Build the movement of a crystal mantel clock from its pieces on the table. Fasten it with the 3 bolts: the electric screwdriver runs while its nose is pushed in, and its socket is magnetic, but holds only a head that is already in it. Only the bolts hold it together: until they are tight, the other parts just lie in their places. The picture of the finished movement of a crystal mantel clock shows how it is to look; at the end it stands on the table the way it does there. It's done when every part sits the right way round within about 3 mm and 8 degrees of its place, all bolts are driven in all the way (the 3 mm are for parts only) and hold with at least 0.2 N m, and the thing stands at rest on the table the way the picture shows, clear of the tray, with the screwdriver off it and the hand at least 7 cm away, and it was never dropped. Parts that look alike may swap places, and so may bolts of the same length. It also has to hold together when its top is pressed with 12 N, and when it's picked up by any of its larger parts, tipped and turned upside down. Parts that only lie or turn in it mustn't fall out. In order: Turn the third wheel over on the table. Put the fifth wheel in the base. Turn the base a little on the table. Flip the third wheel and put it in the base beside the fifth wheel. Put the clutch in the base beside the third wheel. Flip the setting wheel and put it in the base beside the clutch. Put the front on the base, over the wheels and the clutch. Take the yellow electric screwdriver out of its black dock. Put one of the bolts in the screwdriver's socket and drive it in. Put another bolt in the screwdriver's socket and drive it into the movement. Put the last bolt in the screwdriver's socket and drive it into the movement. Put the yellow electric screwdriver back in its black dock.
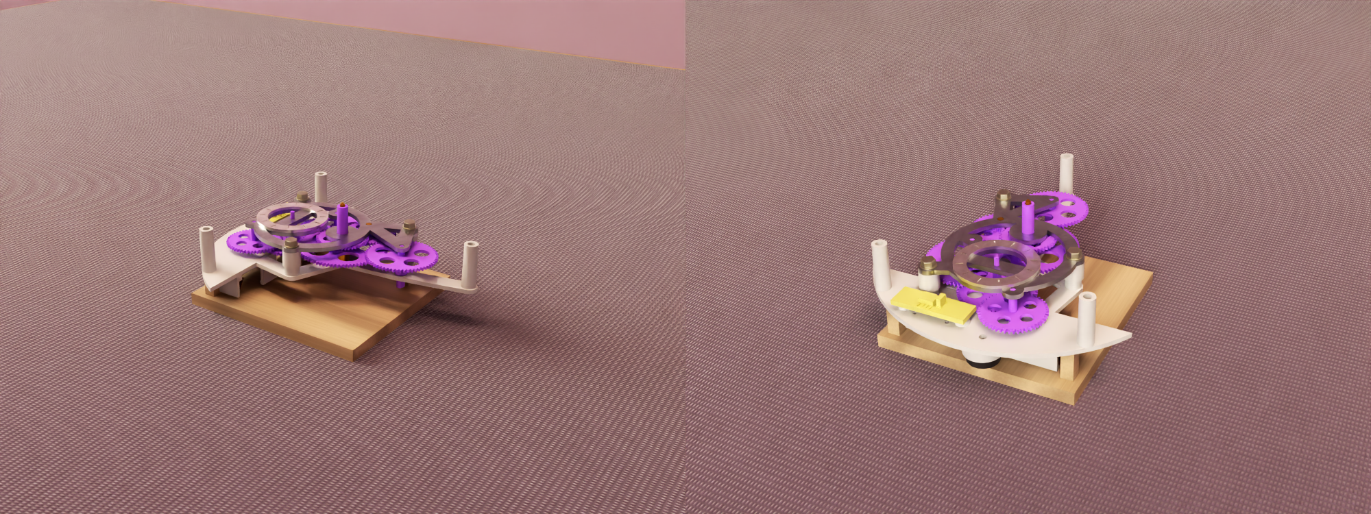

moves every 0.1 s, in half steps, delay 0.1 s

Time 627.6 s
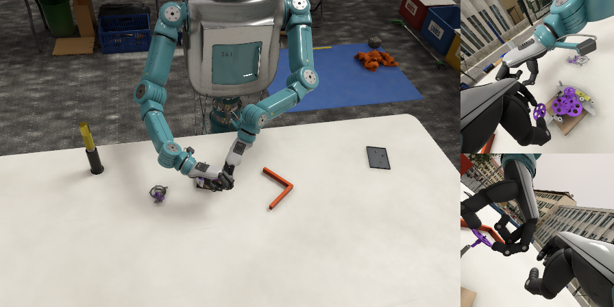C546 R505758451551582472577443471010t518529606i518564607m506544574e435723533 L507761478486599508534497594016t517476606i517432608m507457569e575712548

R489510486482484528500 L484516504482520478500e493472487
R490512484482484528500 L486518505485518481500e490478490
R492514486487486527500 L490516504488516484500
R492514488489486524500 L494514503492512488500
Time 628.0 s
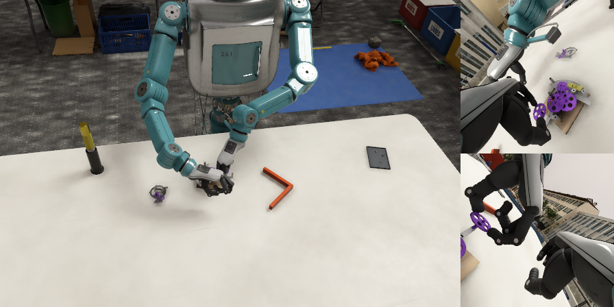C546 R503760448537587467589457487010t518529606i518564607m506544574e438718529 L505765478501600497547502588016t517476606i517432608m507457569e573707546

R493516493492490518500 L496512501494506494500
R497516497494494511500 L497512500496504496500
R500518500497496506500 L497510500
R501518499 L500508500
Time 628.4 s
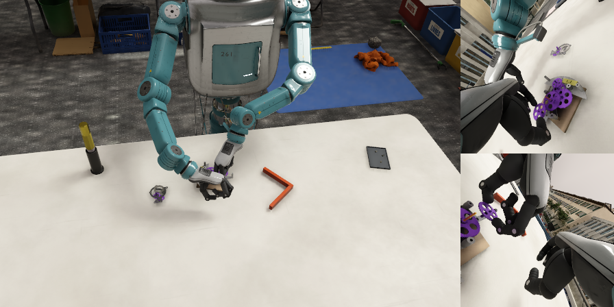C546 R501764447531588465593465494010t518529606i518564607m506544574e441716527 L504768478505600494550503586016t517476606i517432608m507457569e571708546

L501506499
hold
R500500500 L499500501
hold
